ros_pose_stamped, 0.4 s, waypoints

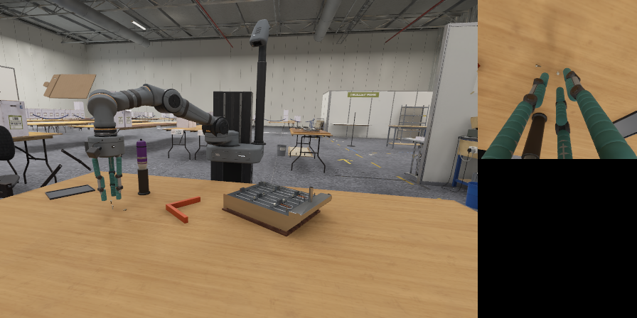R 660 -248 812, 0 1 -100, 86 -51 -1, 34. Base. Camera 1297 303 1086, -97 -18 -19, -19 98 2
pose: {position: {x: 0.6603, y: -0.2479, z: 0.8117}, orientation: {x: -0.869, y: -0.496, z: -0.001, w: 0.006}}
gripper: {position: 0.0340}
base: {forward: 0.0000, left: 0.0000, turn_left: 0.000}

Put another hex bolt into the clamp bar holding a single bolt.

pose: {position: {x: 0.6607, y: -0.2473, z: 0.7994}, orientation: {x: -0.869, y: -0.495, z: -0.002, w: 0.003}}
base: {forward: 0.0000, left: -0.0003, turn_left: 0.000}
